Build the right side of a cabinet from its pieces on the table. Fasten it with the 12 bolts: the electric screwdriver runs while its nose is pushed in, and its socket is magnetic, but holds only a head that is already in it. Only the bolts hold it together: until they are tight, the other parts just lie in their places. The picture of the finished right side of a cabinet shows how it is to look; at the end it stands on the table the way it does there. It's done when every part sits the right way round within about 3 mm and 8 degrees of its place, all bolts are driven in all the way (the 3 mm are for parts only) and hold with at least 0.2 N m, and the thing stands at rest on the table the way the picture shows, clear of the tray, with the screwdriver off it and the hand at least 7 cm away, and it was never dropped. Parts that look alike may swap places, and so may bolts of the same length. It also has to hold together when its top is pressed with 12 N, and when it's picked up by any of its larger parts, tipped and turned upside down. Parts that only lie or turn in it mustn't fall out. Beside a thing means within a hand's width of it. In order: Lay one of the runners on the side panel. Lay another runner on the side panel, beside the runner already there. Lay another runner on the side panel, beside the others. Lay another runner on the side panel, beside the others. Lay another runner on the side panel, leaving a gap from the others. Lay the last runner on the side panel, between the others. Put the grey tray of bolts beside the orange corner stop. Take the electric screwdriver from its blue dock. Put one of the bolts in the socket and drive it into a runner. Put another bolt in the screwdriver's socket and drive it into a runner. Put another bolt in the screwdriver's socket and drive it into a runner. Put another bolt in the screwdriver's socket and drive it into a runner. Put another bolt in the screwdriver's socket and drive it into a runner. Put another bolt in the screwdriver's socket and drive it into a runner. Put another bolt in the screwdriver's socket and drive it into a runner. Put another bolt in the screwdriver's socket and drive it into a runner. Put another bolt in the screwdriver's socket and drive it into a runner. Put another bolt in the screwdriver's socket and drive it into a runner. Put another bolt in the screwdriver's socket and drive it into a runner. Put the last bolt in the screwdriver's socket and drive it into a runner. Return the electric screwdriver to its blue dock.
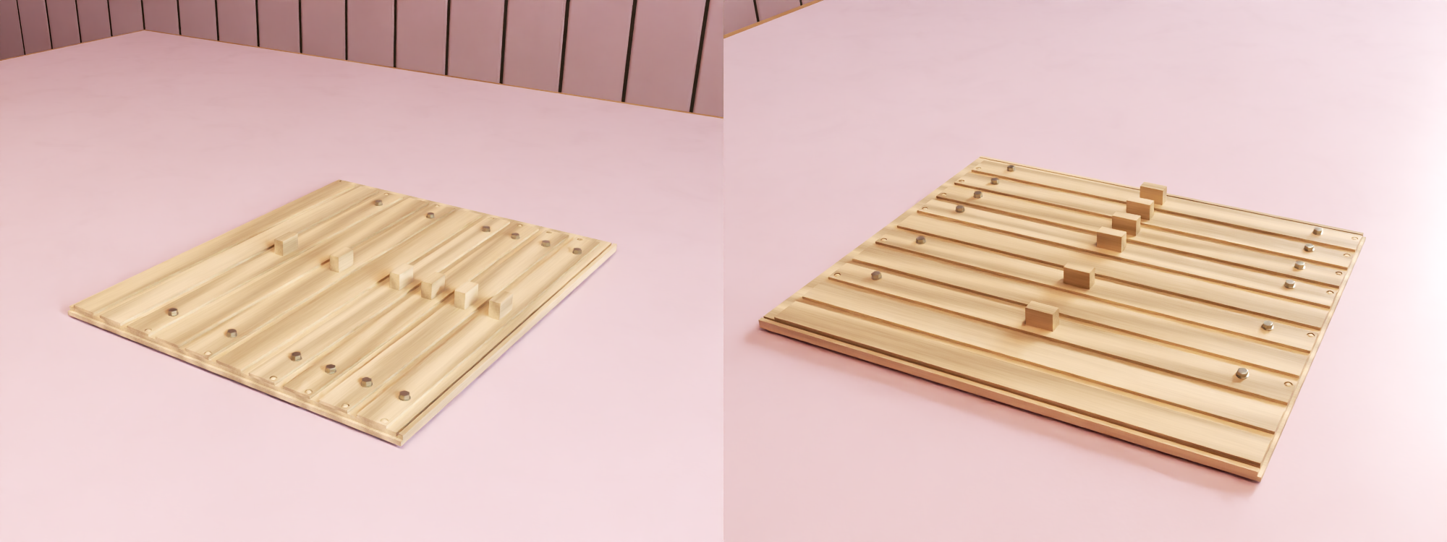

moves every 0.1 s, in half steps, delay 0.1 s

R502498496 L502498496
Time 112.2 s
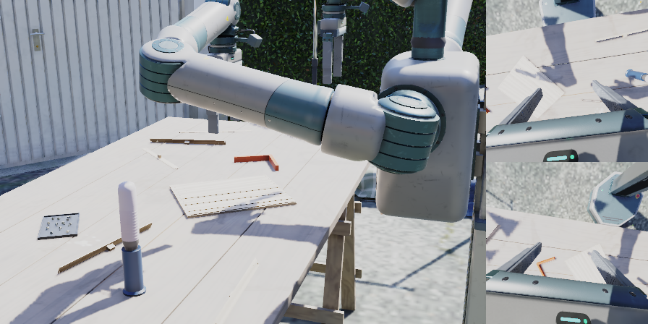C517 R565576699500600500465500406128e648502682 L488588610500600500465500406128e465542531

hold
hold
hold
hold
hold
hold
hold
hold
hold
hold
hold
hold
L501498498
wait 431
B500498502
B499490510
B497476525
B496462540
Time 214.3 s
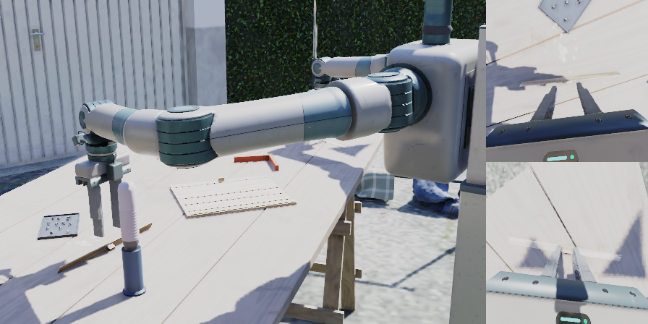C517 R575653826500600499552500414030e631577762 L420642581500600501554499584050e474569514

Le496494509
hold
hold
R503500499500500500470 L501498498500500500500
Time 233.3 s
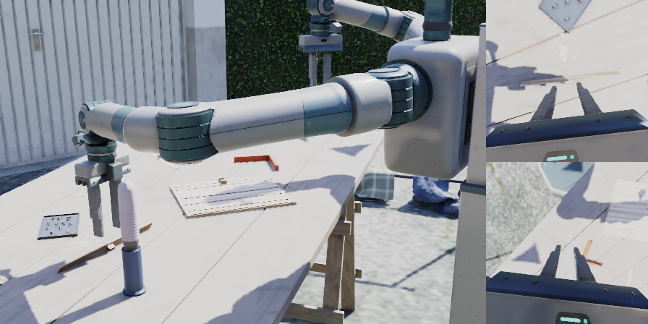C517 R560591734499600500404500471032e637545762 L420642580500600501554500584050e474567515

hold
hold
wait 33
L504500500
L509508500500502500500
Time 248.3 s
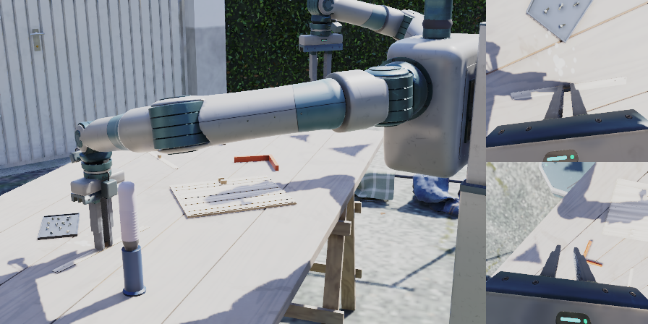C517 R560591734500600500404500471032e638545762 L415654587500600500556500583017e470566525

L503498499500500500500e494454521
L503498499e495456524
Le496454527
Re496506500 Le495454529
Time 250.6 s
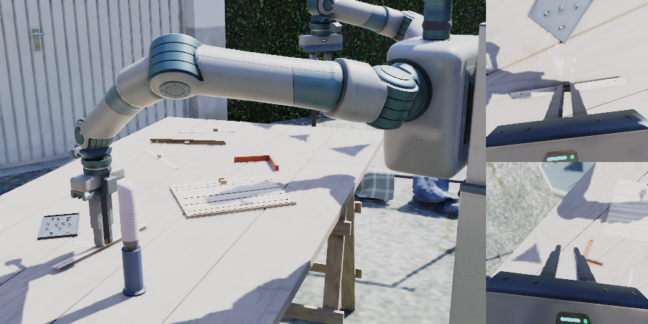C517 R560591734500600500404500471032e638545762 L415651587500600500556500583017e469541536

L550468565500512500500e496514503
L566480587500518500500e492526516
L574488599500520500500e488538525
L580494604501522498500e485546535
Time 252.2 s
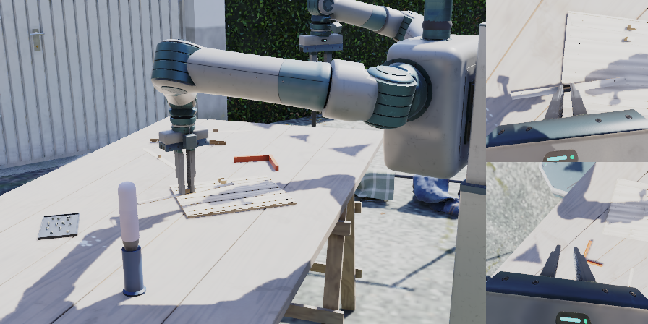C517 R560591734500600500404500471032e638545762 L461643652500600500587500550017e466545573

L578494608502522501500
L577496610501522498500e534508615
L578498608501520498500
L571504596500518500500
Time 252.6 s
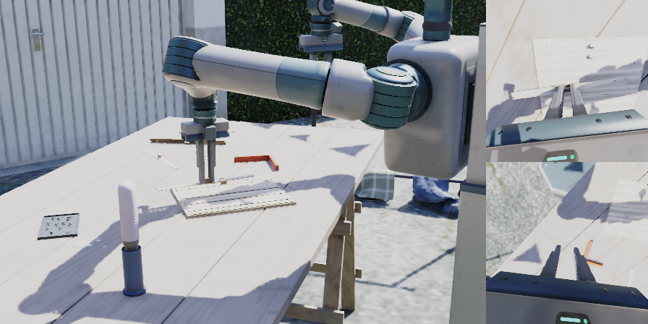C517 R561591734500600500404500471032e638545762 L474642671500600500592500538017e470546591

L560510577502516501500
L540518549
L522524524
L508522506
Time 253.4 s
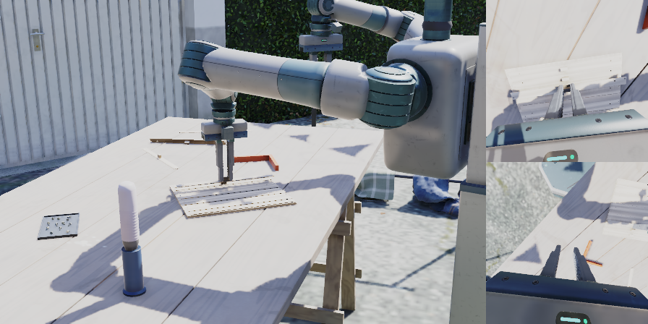C517 R560591734500600500404500471032e637545762 L485647687500600500596500529017e477550607

L499500497500502500500
hold
hold
L502498496
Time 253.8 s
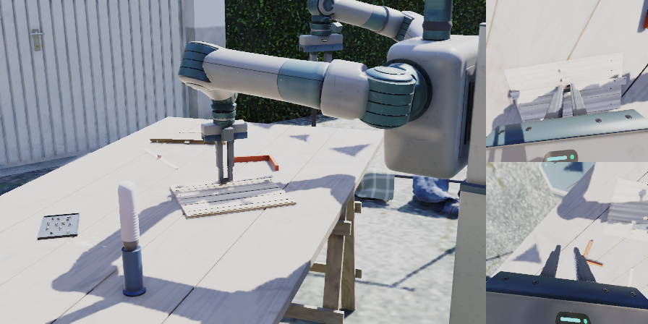C517 R561591734500600500404500471032e638545762 L485648687500600500596500528017e477551607

hold
hold
hold
hold
hold
L501498498
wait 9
L501500498
L502504496
L500508496
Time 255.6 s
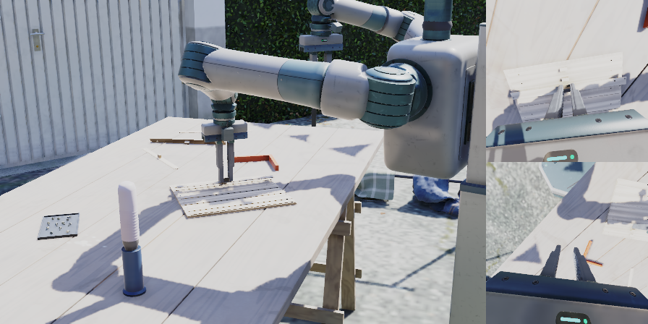C517 R561591734500600500404500471032e637545762 L485648687500600500596500528017e477551607

L500510496
L500512496
L500512496
L500510496
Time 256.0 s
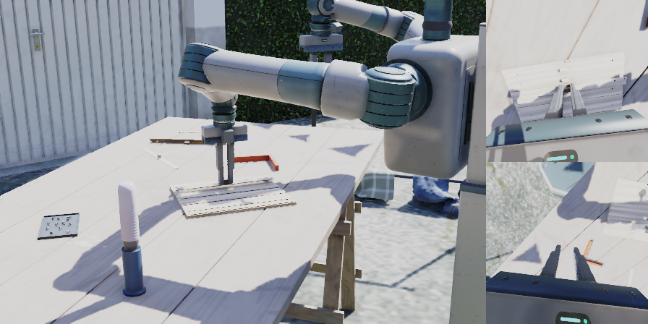C517 R561591734500600500404500471032e638545762 L485650687500600500596500528017e477552608

L499508497
L501506498
L501504498
hold
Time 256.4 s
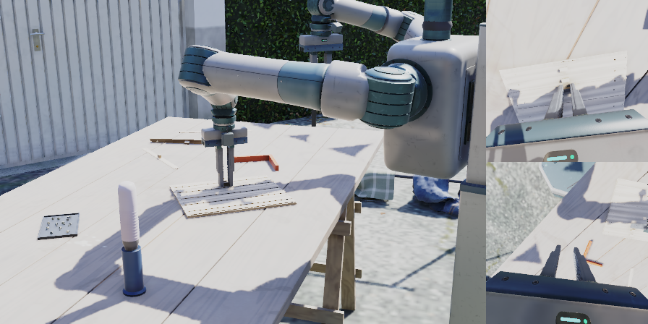C517 R561591734500600500404500471032e637545762 L485652686500600500596500528017e477553608

hold
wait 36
L502502496500500500515
hold
hold
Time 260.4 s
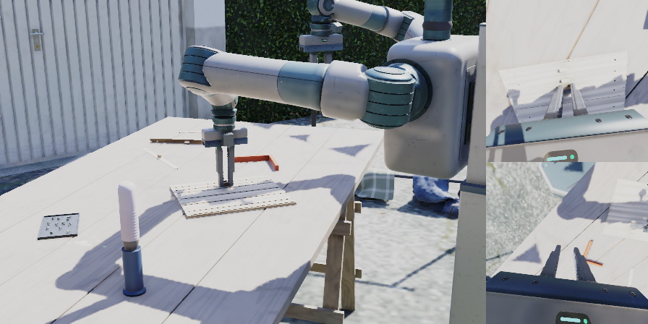C517 R561591734500600500404500471032e637545762 L485652686500600500596500528031e477553608

L501498498
L501496498
L500490500
L498478499
L499464497
L501450498
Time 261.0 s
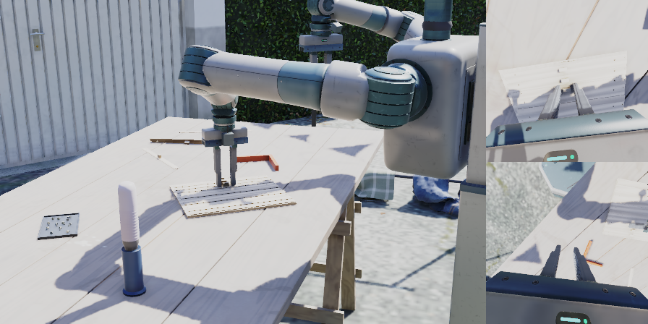C517 R561591734500600500404500471032e638545762 L485651687500600500596500528032e477553608

L502442496
L504440497
L501446498
L501458498
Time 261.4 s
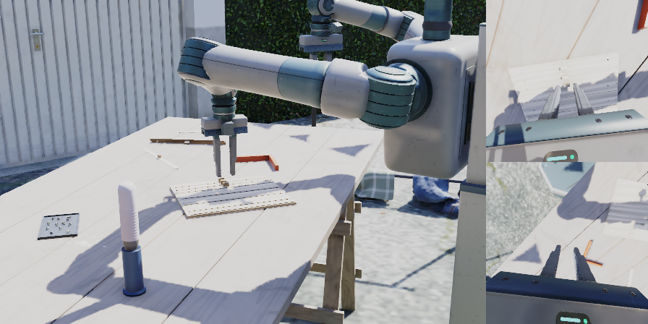C517 R561591734500600500404500471032e638545762 L485642687500600500596500528032e476547606

hold
hold
hold
hold
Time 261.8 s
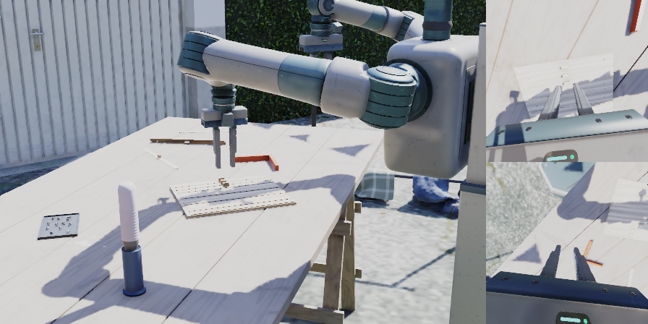C517 R561591734500600500404500471032e638545762 L485637687500600500596500528032e477545606

L502498496
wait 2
B505498506
B515492520
B528486537
B539481551
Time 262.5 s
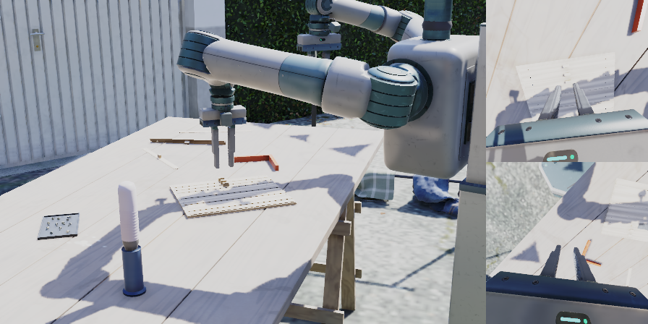C517 R557590734499600500405500469032e633545765 L483636685500600500595500530032e475545605

B546479559
B546478560
B541480554
B532484542
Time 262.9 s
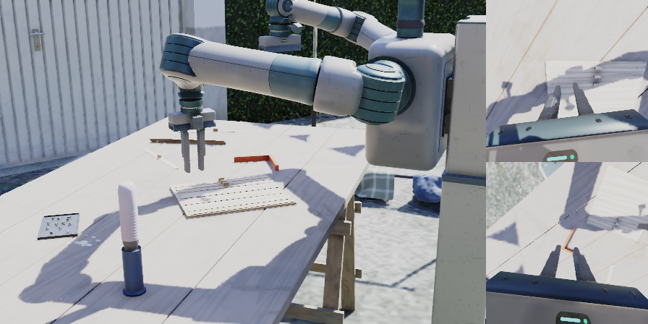C517 R525592741500600500411500454032e596545781 L459638680500600500589500545032e466545599

R508492493 B519491526
B509495514
B510491517
B520481533
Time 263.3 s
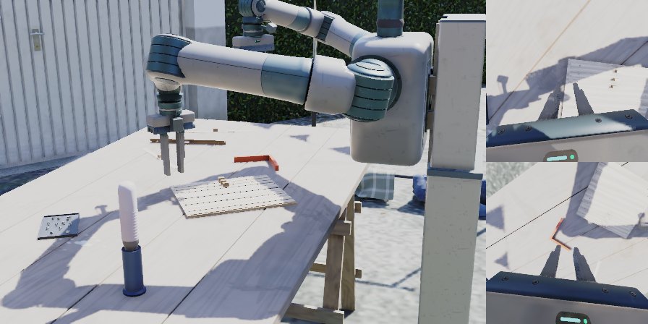C517 R508591740500600500415500447032e575545787 L448638675500600500585500552032e461544594

B531472550
B538467560
B540466563
B536469558
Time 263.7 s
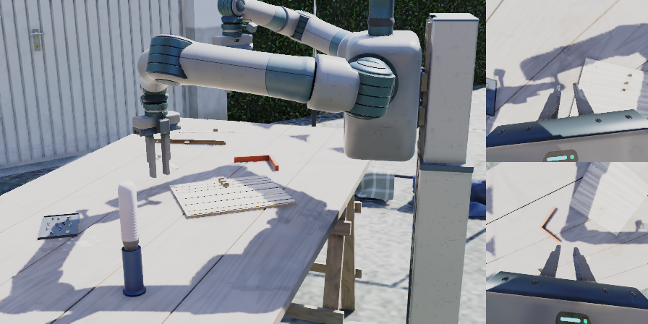C517 R487591741500600500423500437032e547545796 L436638668500600500578500563032e459545590

B527476545
B516485528
hold
hold
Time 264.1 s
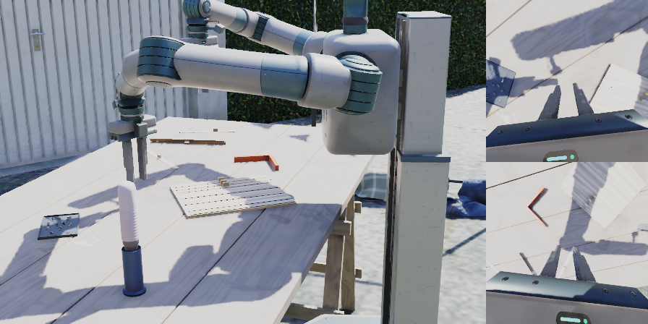C517 R465591738500600500432500427032e517545800 L424638659500600500569500573032e457544584

hold
hold
hold
hold
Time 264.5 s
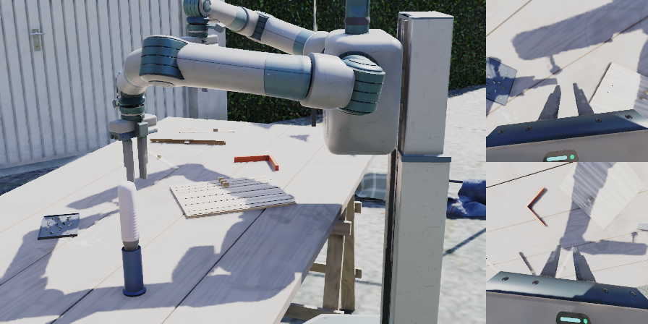C517 R465590737500600500432500427032e517545800 L424637658500600500569500573032e457544584

hold
hold
hold
hold
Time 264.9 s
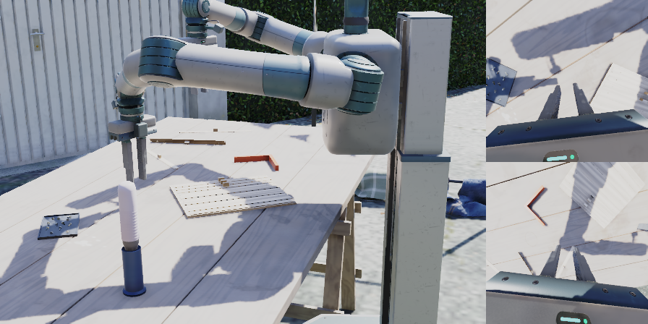C517 R465591738500600500432500427032e517545800 L424637659500600500569500573032e457545584

hold
hold
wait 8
R501500498500498500518 L503496495
R493508505500492500500 L505490485
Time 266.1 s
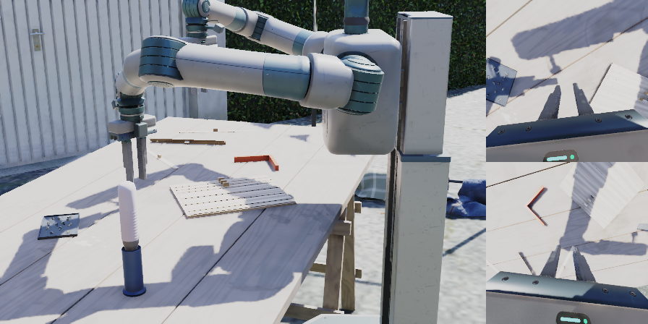C517 R465591738500600500432500427032e517545800 L424637659500600500569500573032e457545584

R482520513500482500500 L512480468
R465542530500468500500 L523466444
R452560543500454500500 L531454424
R439574555502442501500 L536442410
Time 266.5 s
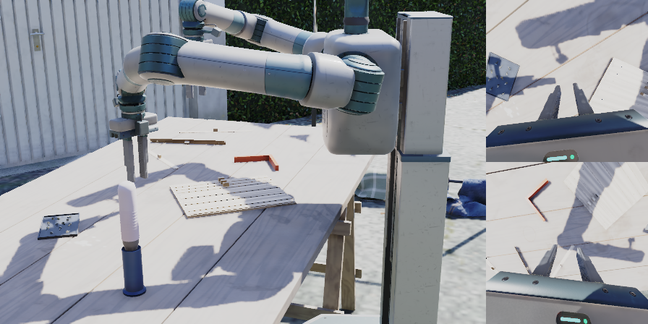C517 R461595741500600500442500419050e517547801 L426634653500600500569500573032e458542580

R431580557501436503500 L537436402
R429586558501432503500 L538432401
R429588558501432503500 L539432399
R430590559502432501500e482536491 L540432397e545460404
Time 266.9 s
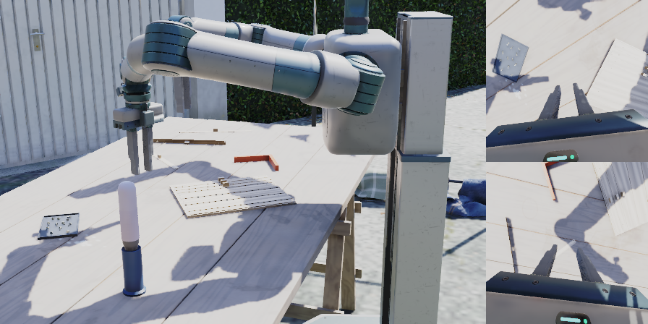C517 R449609750500600499475499403050e516555801 L432623637499600501569500573032e463535563

R430590561501432503500 L541432395
R431588562501432503500 L542432393
R434586561501432503500 L543434392
R435582559501436503500 L542434393
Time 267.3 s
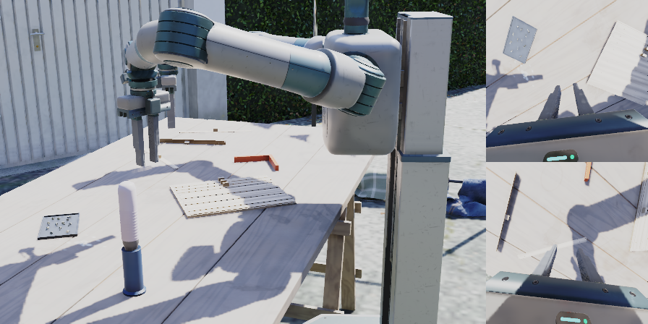C517 R437625761501600499515499401050e513561800 L439612620499600501569500573032e472529545

R440576553501442503500 L544436394
R450564542503454504500 L544436397e570484412
R465550530503468504500 L544436397
R479532514503482504500 L543436401
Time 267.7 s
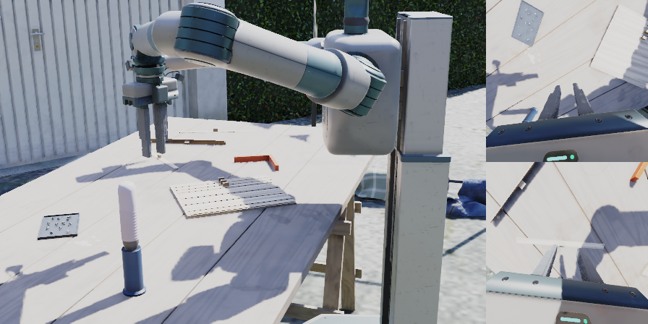C517 R427638769501600499545499411050e509567796 L446602603499600501569500573032e484526529

R490520506 L540440406
R497510501 L531450424
R500506500 L522462442
R500502500500500500500 L512478466
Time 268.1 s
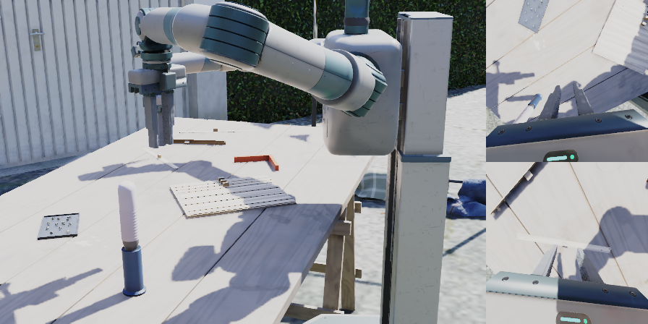C517 R425641771500600500550500413050e507569795 L452592588499600501569500573032e496525516

hold
L503496495500500500500
hold
hold
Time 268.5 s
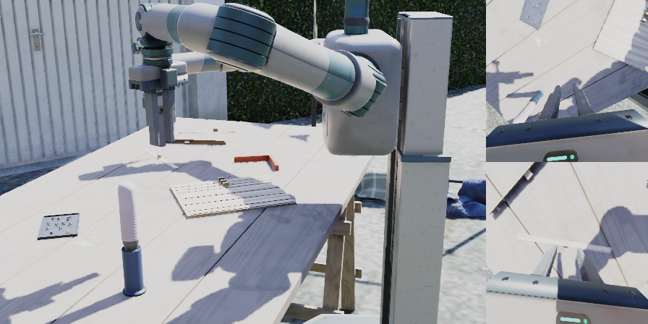C517 R425642771500600500550500413050e507570795 L453591585500600501569500573032e499526513

hold
hold
L502498501
hold
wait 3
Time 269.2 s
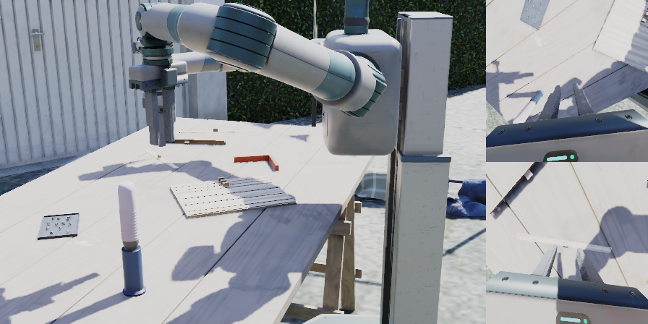C517 R425642771500600500550500413050e507570795 L453590585500600501569500573032e499526513

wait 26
R504496500502500496500
R505494503505500489500
R506490505514500476500
R505486507521502461500
R506484510528502453500e400482404
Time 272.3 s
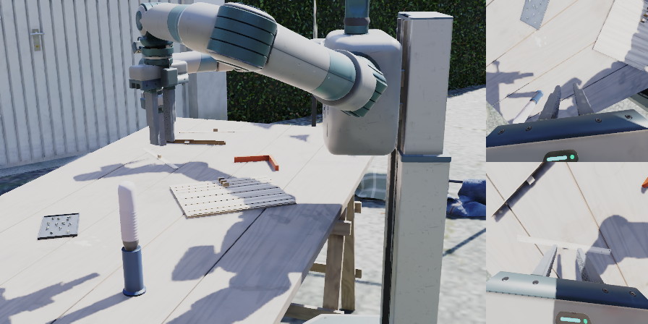C517 R426641771508600504550500413050e504569792 L453590585500600501569500573032e499526513

R507484508528502453500 Le498494504
R505486507523500462500
R507492504515500474500
R505502503510500485500
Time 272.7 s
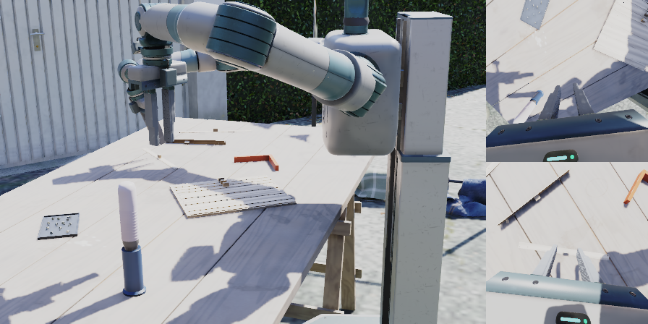C517 R426639773532593518549499413050e489566777 L453590585500600501569500573032e499525513

R505508503
hold
R502504501
hold
